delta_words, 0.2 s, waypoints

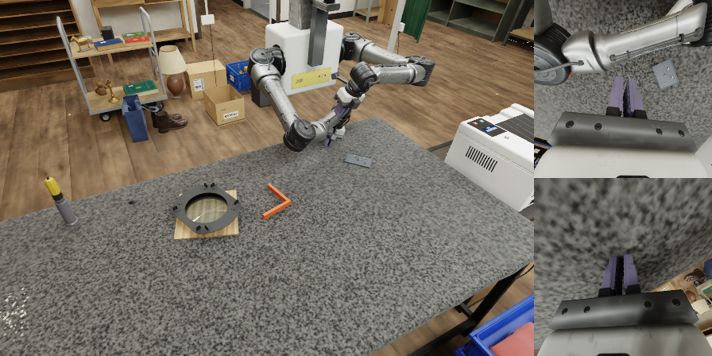R 298 927 1357, -22 98 1, -97 -22 3, 8. L 287 653 1174, -31 93 20, 86 19 47, 6. Base. Camera 942, 0 65 76, 100 0 0

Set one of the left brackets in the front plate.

R right 0 close 3 L right 0 open 2 B500500500
